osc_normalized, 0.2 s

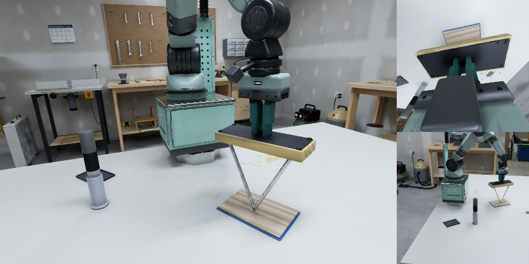R 404 31 219, -3 4 -100, 88 47 -1, 17. Camera 816 -258 370, -91 30 -30, 33 94 -4

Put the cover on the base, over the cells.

[-0.001, 0.003, -0.007, -0.040, -0.019, -0.001, 1.00]
